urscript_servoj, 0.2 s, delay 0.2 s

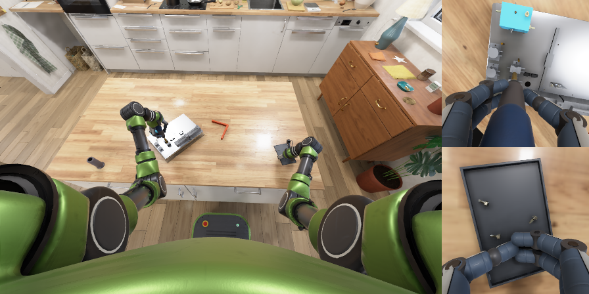R joints 28 14 76 30 -98 50, 540 -406 5, 25 -15 -96, 14 -97 19, 0, tips 0 -5 128, 12 4 129, -12 6 130. L joints 22 21 92 32 -91 126, 596 373 163, -1 3 -100, 78 -62 -3, 19, tips 0 17 144, 12 -18 146, -12 -20 146. Torso joints 647. Base. Camera 101 3 876, 50 2 -87, 4 -100 0
servoj([0.4915, 0.2370, 1.3266, 0.5266, -1.7155, 0.8713]) # right
rq_move(255) # right
set_thumb([0.000, -0.005, 0.128]) # right
set_index([0.012, 0.004, 0.129]) # right
set_middle([-0.012, 0.006, 0.130]) # right
servoj([0.3887, 0.3620, 1.6047, 0.5654, -1.5816, 2.1946]) # left
rq_move(218) # left
set_thumb([0.000, 0.017, 0.144]) # left
set_index([0.012, -0.018, 0.146]) # left
set_middle([-0.012, -0.020, 0.146]) # left
set_torso([0.647])
set_base([0.000, 0.000, 0.0000])

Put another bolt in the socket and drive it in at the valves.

servoj([0.4931, 0.2284, 1.4009, 0.5322, -1.7722, 0.9031]) # right
set_thumb([0.000, -0.001, 0.126]) # right
set_index([0.012, 0.001, 0.128]) # right
set_middle([-0.012, 0.002, 0.129]) # right
servoj([0.3884, 0.3595, 1.5897, 0.5651, -1.5679, 2.1862]) # left
rq_move(247) # left
set_thumb([0.000, -0.010, 0.130]) # left
set_index([0.012, 0.005, 0.136]) # left
set_middle([-0.012, 0.008, 0.134]) # left
set_base([0.000, 0.000, -0.0002])
